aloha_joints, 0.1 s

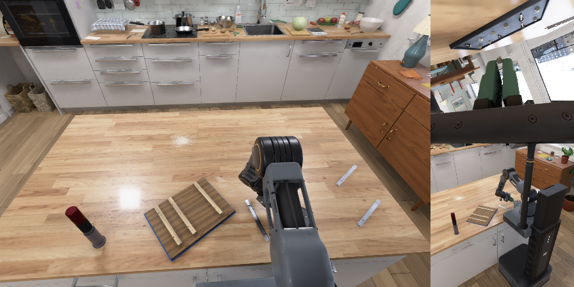R joints 1 64 91 -48 71 -5, 448 -142 71, -45 -69 -56, 72 -66 24, 6. Torso joints 555. Base. Camera 23 161 829, 73 -5 -68, -7 -100 0
[0.023, 1.109, 1.594, -0.846, 1.232, -0.095, 0.06, 0.555, 0.000, 0.000, 0.000]

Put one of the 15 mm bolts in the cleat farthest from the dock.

[-0.073, 1.080, 1.594, -0.789, 1.171, 0.156, 0.00, 0.555, 0.000, 0.000, 0.000]
